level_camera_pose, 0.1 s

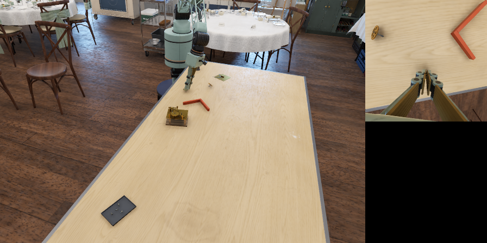R 58 828 1552, -21 97 -7, -51 -17 -84, 3. Base. Camera 867, 1 59 80, 100 -2 0
R514707638479597493449483416003 B500500500

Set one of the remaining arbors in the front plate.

R514702638479597493449483416000
